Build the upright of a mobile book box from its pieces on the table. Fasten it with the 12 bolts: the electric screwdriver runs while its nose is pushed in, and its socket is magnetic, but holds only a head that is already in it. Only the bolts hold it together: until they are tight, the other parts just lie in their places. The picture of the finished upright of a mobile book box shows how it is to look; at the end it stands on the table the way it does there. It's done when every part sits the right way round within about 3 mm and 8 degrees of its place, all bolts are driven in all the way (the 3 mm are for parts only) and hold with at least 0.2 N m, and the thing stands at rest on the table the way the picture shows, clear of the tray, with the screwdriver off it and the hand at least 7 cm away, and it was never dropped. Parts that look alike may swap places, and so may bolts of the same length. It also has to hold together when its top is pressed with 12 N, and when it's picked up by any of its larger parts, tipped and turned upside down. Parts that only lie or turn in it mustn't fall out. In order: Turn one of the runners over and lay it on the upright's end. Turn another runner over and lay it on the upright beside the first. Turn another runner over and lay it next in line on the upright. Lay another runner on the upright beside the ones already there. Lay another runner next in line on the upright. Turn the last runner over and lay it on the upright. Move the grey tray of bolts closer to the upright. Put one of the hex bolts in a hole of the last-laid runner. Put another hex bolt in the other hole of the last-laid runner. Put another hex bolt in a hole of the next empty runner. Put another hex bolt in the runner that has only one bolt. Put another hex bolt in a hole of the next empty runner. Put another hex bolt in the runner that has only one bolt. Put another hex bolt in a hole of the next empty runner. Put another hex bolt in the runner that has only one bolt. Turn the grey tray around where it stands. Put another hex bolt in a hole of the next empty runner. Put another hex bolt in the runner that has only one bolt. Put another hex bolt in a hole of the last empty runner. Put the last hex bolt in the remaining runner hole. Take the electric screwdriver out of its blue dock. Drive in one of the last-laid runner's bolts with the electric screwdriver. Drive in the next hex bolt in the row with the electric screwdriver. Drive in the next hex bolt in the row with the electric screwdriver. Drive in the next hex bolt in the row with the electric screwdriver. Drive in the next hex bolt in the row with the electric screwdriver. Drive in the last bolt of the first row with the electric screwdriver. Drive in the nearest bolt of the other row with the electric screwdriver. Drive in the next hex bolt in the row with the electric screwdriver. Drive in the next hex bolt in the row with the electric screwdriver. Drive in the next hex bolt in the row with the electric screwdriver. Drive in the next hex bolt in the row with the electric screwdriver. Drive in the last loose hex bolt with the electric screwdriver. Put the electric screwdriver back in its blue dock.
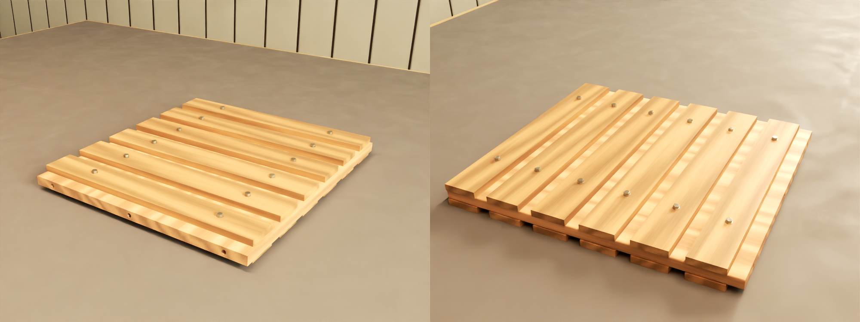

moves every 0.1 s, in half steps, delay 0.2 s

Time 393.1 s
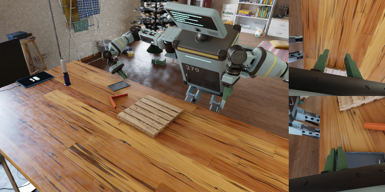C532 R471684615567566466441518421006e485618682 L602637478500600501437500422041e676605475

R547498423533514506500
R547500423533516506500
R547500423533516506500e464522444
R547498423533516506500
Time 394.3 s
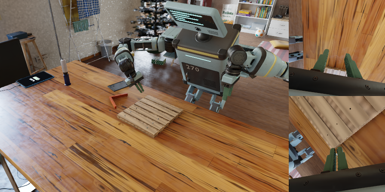C532 R502683564546589505415545474006e466630634 L602637478500600501437500422041e676604476

R545498421527520517500e513492374
R547498423527520517500
R547496423525518519500
R549496424525518521500
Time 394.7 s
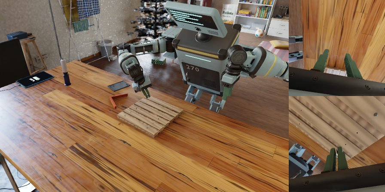C532 R511683547536591519407538496006e469629607 L602637478500600501437500422041e676604476

R549494424522520522500
R547496423522520522500
R538496436522518522500
R530500451520516524500
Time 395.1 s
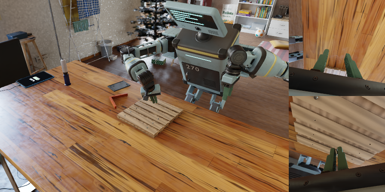C532 R522682531525591532403521515006e481627581 L602637478500600501437501422041e676604476

R524504458515514519500
R523512462508508512500
R520522469503504505500
R512530478
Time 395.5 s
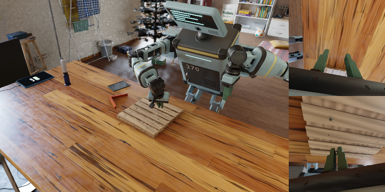C532 R528682520516589542404504528006e493626567 L602637478500600501437500422041e676604476

R507528487
R501520494
R500510500
hold
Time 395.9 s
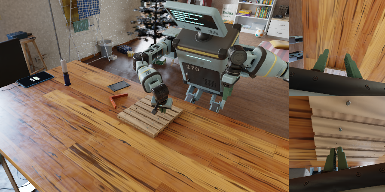C532 R531688515515589543404503529006e497629564 L602637478500600501437500422041e676604476

hold
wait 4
R500502500
R500506500
R500510500
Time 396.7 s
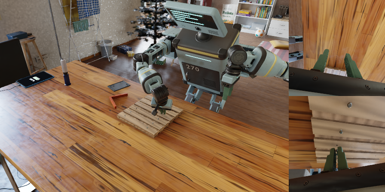C532 R531688515515589543404503529006e497629564 L602637478500600501437500422041e676604476

R500512500
R498512500
R498510500
R500506500
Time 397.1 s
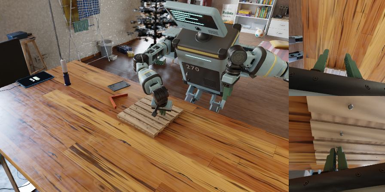C532 R531691515515589543404503529006e497630564 L602637478500600501437500422041e676604476

R500504500
hold
R500502500
R500502500
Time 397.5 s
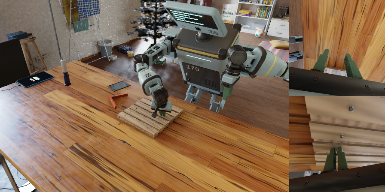C532 R531692515515589542404503529006e497631564 L602637478500600501437500422041e676604476

R500504500
R500504500
R500506500
hold
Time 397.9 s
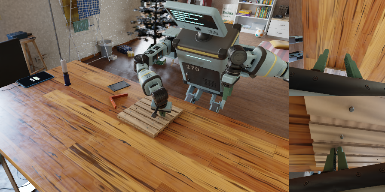C532 R531693515515589543404503529006e497631564 L602637478500600501437500422041e676604476

hold
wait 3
R500502500500500500515
R500502500500500500508
hold
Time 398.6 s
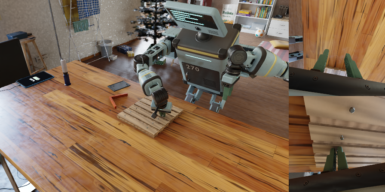C532 R531693515515589543404503529010e498631564 L602637478500600501437500422041e676604476

hold
hold
hold
hold
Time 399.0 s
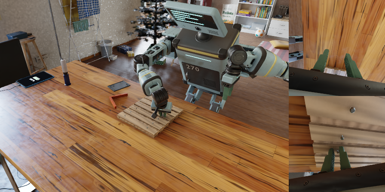C532 R531693515515589543404503529014e498631564 L602637478500600501437500422041e676604476

hold
hold
hold
hold
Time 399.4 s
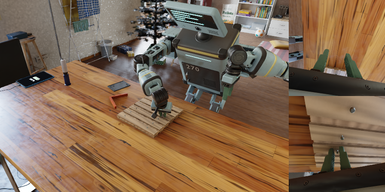C532 R531693515515589543404503529014e498631564 L602637478500600501437500422041e676604476

hold
hold
hold
hold
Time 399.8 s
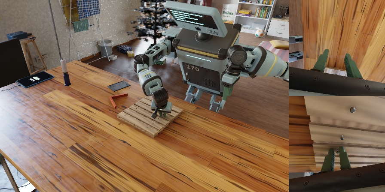C532 R531693515515589543404503529014e498631564 L602637478500600501437500422041e676604476

hold
hold
hold
hold
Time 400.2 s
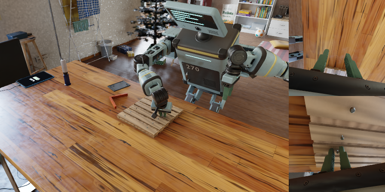C532 R531693515515589543404503529014e498631564 L602637478500600501437500422041e676604476

hold
hold
hold
hold
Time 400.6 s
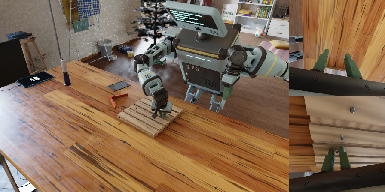C532 R531693515515589543404503529014e498631564 L602637478500600501437500422041e676604476

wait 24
R500496502
R500476502
R497452504500500500520
R488440520498498498500
R479442537495498495500e452464540
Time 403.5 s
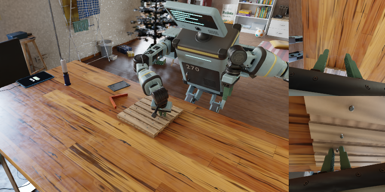C532 R531689516515589543404503529014e496629565 L602637478500600501437500422041e676604476

R473464544486494489500
R473488548477488483500
R466502561473484481500
R458504571471484482500
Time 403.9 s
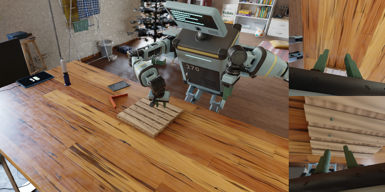C532 R526680523519591536404510524034e484624577 L602637478500600501437500422041e676604476

R455504577471486482500
R455502579472486485500
R455502579472484487500
R457504579470484486500
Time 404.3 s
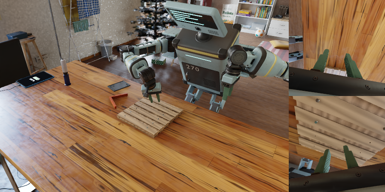C532 R516681541529594516404528507034e470627603 L602637478500600501437500422041e676604476

R457504579470486488500
R455502579470486488500
R455502577469486490500
R455502577467486492500
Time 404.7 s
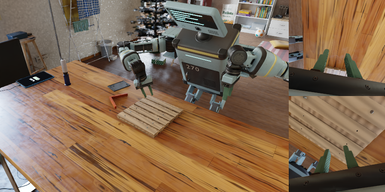C532 R508681556536593500407535491034e466629634 L602637478500600501437500422041e676604476

R455502579467486492500
R455502579467486494500
R455500577466486496500
R455500575466486496500
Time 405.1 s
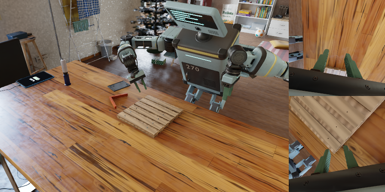C532 R496682575543588479412536470034e473625664 L602637478500600501437500422041e676604476

R453502579466486498500e559470586
R453502579465488500500
R453500579465488500500e555480563
R453498579465488502500
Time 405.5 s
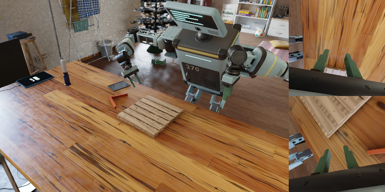C532 R488682590547580463416529455034e486618683 L602637478500600501437501422041e676605475

R455500575465488502500
R458502570465490504500
R468500553465492504500
R474504542467492504500e517514515
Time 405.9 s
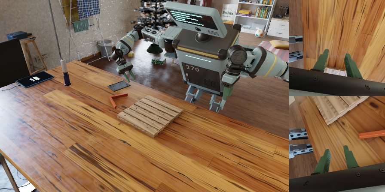C532 R478681607550568447419515443034e495615692 L602637478500600501437500422041e676605476

R473518546477494504500
R470532551489498502500
R481542537498500502500
R491542517
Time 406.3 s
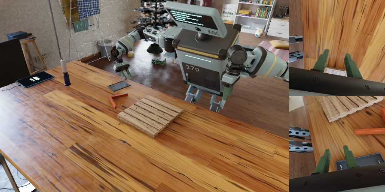C532 R471684617551558436422500438034e497617694 L602637478500600501437500422041e676604476

R497526504
hold
hold
R500500500
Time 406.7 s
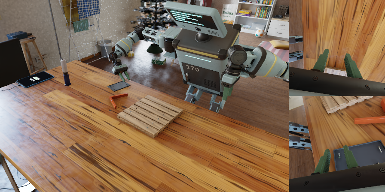C532 R469691621551557436422500438034e496618693 L602637478500600501437500422041e676604476

hold
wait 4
R500500500500498500479
R500510500
R498522498
